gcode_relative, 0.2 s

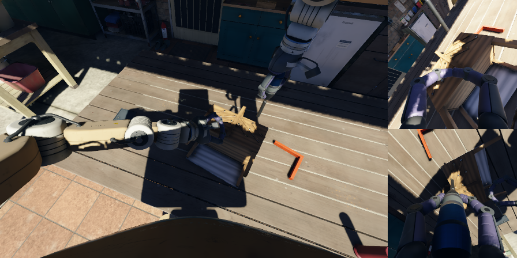R 483 -241 324, 1 1 -100, -50 87 0, 23, tips 0 -20 145, 0 19 146. L 434 -109 205, 44 -76 -47, -86 -22 -46, 0, tips 0 6 130, 0 -5 130. Base. Head 0 55. Camera 91 -1 685, 57 0 -82, 0 -100 0

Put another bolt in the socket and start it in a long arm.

T1 G91 G1 X-3.6 Y-0.7 Z13.6 A0.0 B0.0 C0.0 S7.6
T2 G91 G1 X1.3 Y20.0 Z0.5 A11.8 B-10.9 C-10.7 S0.0
